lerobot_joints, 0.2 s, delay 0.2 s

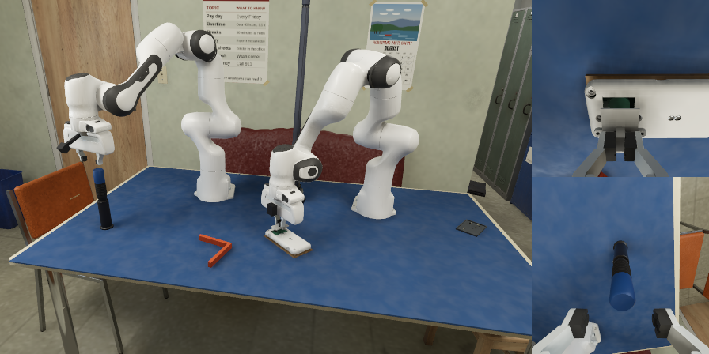R joints 8 -7 -45 133 -7 53 -19, 448 -669 280, -1 -1 -100, -25 -97 1, 60. L joints 26 20 21 141 -21 22 22, 363 -6 67, 0 0 -100, 69 72 0, 7. Camera 1489 128 681, -92 -16 -36, -18 98 2
{"right_j1.pos": 7.6, "right_j2.pos": -7.2, "right_j3.pos": -45.4, "right_j4.pos": 132.5, "right_j5.pos": -6.8, "right_j6.pos": 52.6, "right_j7.pos": -18.9, "right_grip.pos": 76, "left_j1.pos": 26.4, "left_j2.pos": 20.4, "left_j3.pos": 21.0, "left_j4.pos": 140.6, "left_j5.pos": -20.6, "left_j6.pos": 21.8, "left_j7.pos": 21.6, "left_grip.pos": 9}

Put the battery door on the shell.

{"right_j1.pos": 7.6, "right_j2.pos": -7.2, "right_j3.pos": -45.4, "right_j4.pos": 132.5, "right_j5.pos": -6.7, "right_j6.pos": 52.7, "right_j7.pos": -19.0, "right_grip.pos": 76, "left_j1.pos": 27.5, "left_j2.pos": 22.8, "left_j3.pos": 19.5, "left_j4.pos": 140.1, "left_j5.pos": -22.2, "left_j6.pos": 19.5, "left_j7.pos": 22.9, "left_grip.pos": 6}
